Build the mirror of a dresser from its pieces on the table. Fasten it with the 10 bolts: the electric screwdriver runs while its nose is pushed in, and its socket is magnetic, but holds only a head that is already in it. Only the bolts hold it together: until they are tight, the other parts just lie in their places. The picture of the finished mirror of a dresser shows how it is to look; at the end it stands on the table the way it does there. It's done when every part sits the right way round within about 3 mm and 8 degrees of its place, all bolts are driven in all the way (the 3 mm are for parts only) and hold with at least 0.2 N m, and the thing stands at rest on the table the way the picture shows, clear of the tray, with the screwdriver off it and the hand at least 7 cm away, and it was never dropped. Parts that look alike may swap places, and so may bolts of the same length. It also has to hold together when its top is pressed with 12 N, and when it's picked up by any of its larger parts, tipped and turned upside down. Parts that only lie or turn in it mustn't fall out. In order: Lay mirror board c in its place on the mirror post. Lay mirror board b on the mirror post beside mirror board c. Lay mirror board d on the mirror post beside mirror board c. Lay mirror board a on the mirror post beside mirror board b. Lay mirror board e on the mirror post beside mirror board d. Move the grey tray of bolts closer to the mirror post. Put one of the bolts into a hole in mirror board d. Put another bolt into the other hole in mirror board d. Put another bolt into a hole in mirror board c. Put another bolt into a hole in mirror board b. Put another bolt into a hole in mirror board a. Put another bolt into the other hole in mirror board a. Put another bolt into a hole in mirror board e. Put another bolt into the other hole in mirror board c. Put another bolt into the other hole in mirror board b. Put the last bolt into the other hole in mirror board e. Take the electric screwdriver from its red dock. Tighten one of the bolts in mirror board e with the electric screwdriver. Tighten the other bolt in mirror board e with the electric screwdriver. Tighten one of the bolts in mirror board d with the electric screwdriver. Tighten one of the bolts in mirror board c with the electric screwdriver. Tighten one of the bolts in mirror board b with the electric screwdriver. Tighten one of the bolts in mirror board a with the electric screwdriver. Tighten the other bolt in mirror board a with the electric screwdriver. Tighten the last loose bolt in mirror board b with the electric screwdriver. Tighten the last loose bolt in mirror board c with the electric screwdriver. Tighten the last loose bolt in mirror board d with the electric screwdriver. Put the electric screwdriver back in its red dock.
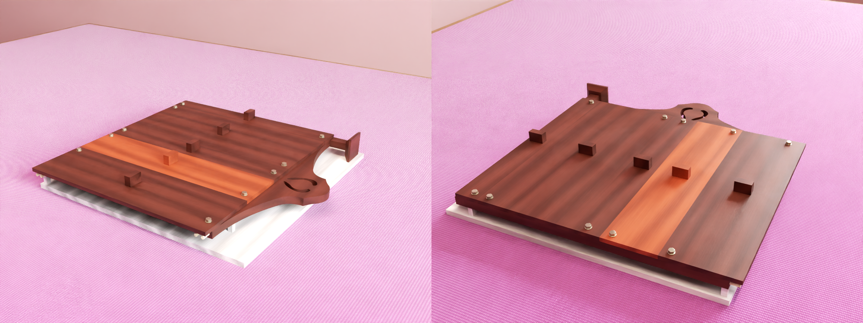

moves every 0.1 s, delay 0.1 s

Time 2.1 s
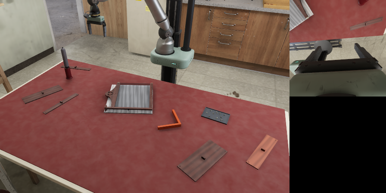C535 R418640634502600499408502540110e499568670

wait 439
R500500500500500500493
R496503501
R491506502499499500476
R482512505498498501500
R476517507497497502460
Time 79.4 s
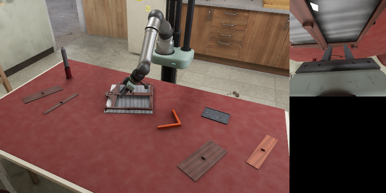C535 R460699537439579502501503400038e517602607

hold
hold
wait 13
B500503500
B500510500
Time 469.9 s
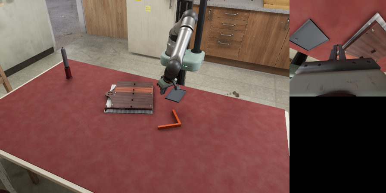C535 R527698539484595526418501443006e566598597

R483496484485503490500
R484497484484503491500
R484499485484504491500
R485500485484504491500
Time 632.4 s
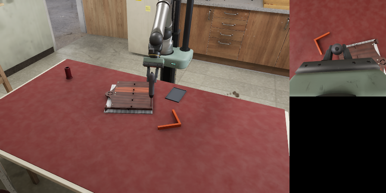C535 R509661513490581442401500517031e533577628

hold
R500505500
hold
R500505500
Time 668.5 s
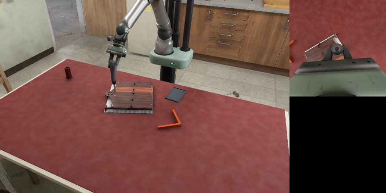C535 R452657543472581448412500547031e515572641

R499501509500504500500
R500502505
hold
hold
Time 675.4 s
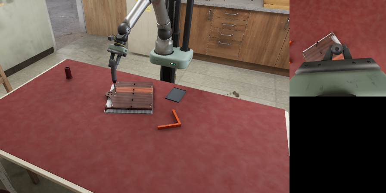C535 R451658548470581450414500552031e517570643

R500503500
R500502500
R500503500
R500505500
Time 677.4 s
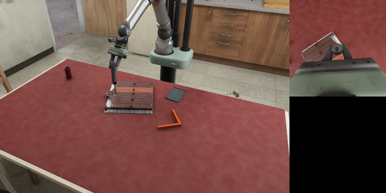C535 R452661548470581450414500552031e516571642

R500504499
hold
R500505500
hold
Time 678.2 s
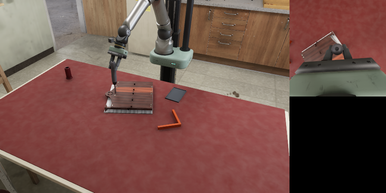C535 R451661548470581450414500552031e516571642

hold
R500504499
hold
hold
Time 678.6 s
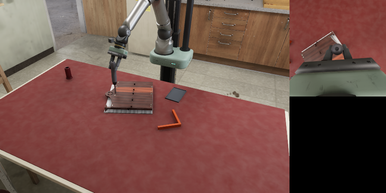C535 R452662547470581450414500551031e516571642

R500504500
hold
hold
hold
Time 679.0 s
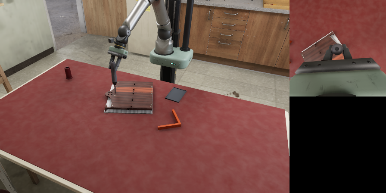C535 R451662547470581450414500552031e516571642

hold
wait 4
R501502499500498500500
R501499499500495500500
R501497500500495500500
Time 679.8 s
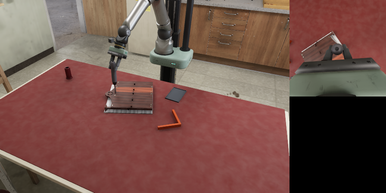C535 R452661547470581449414500550031e516571642

R500496500500497500500
R500495500
hold
hold
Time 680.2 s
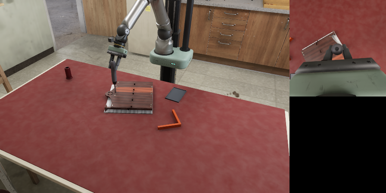C535 R452660547473581448411500546031e514571644

hold
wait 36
R500498500
R500494500
R500491502
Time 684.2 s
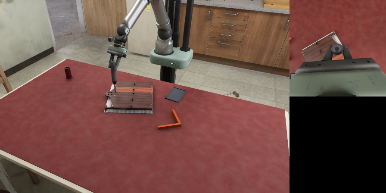C535 R452660547473581448411500546031e514571644

R501492508500501500500
R500496515500503500500
R500496523500505500500
R500496529500506500500
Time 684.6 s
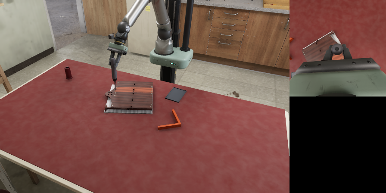C535 R452657552471581449413500549031e516569647

R501498528500506500500
R501501522500505500500
R500502512
R499503506500501500500
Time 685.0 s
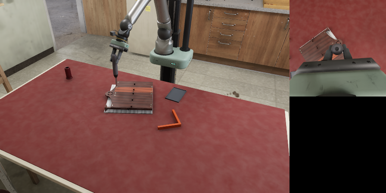C535 R452657562467581451417500555031e521565653

hold
hold
hold
hold
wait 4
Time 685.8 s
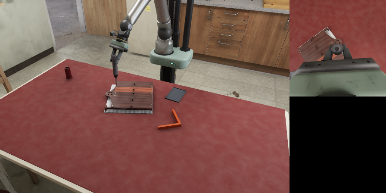C535 R452658563467581451417500556031e521565653

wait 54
R501500500
R501503501
R501504501
R501503500500500499500
R501502500
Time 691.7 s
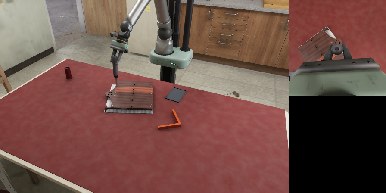C535 R452659563467581451417500556031e520565653

R500504501
R501506501500500500500
R500508500
hold
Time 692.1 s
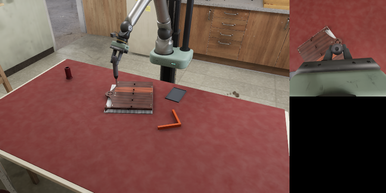C535 R452660564467581451417500556031e520565653

hold
R500505500
R500505500
hold
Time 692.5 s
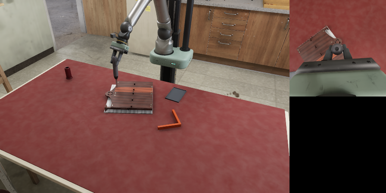C535 R452661564467581451417500556031e520565652

hold
R500505500
hold
R500505499
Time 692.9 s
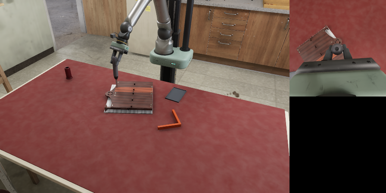C535 R452661564467581451417500556031e519565652

hold
hold
R500505500
hold
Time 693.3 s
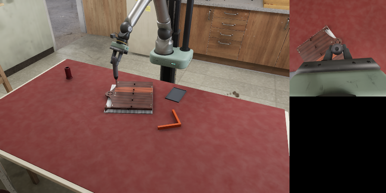C535 R452661564467581451417500556031e519566652

R500505500
hold
hold
hold
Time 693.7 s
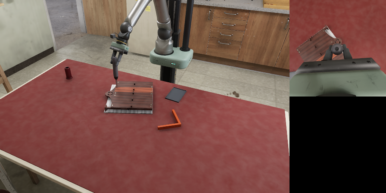C535 R452661564467581451417500556031e519566652

R500505500
hold
hold
hold
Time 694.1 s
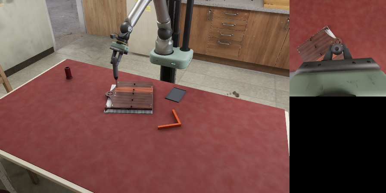C535 R452661564467581451417500556031e519566652

R501505500
hold
hold
hold
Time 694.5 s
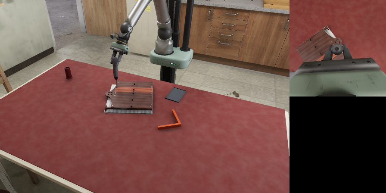C535 R452662564467581451417500556031e519566652

hold
hold
hold
hold
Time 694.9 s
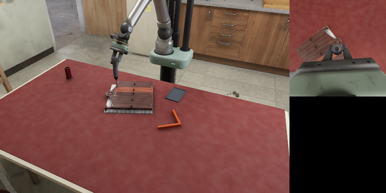C535 R452662564467581451417500556031e519566652

hold
hold
hold
hold
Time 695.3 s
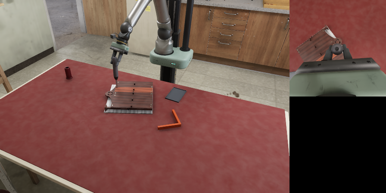C535 R452662564467581451417500556031e519566652

R501503500500499500500
R501501500500496500500
R500498500500495499500
R500496500500496499500
R501495499
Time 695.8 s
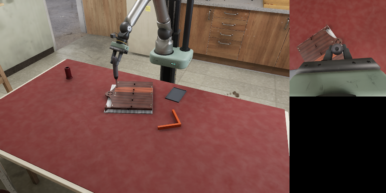C535 R452661564470581450415501552031e518565654

R501495500500499500500
hold
hold
hold
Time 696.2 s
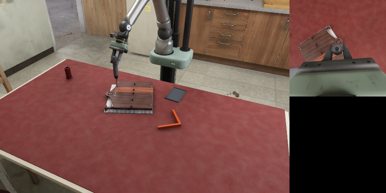C535 R452660564471581449414501550031e517565655

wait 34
R500498500
R500494500
R499491501
R495491503500501500500
R489491505500502500500
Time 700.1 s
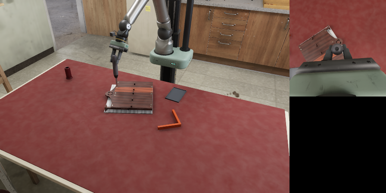C535 R452658564471581449414501550031e518565655

R480488509500503500500
R472482514500505501500
R467479517500506500500
R464478518500507500500
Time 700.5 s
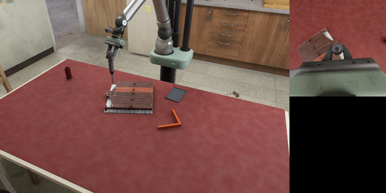C535 R444653568468581451416500555031e517564657

R462480518500508501500
R463482518500507501500
R462485519500507500500
R459488520499508500500
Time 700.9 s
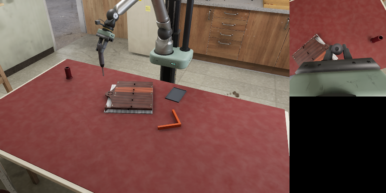C535 R427644576463581455423500564031e514565658

R458489519499508500500
R457489520500508501500
R458489520500508501500
R459489519500508500500
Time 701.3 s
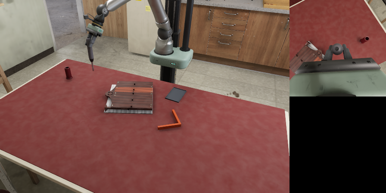C535 R408639585458581460431500573031e507568656

R458489520500508500500
R458490520500508501500
R458491519500508501500
R458493518500508501500
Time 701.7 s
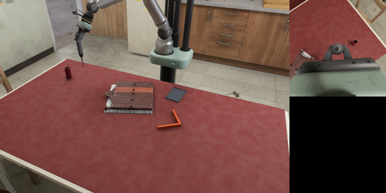C535 R389635594453581465441500581031e497573654

R458498519499508501500
R459502520499508500500
R460505520500508500500
R464508518500507501500
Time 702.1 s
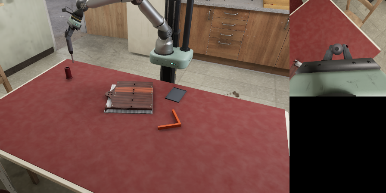C535 R370634602449581471451501587031e485582652

R472513515500505501500
R481518510500503500500
R491525504500502500500
R498530501
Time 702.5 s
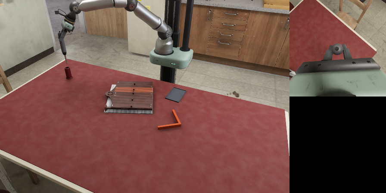C535 R357640609447581475459500591031e475592652

R501531500
R501531500
R501529500
R501524501
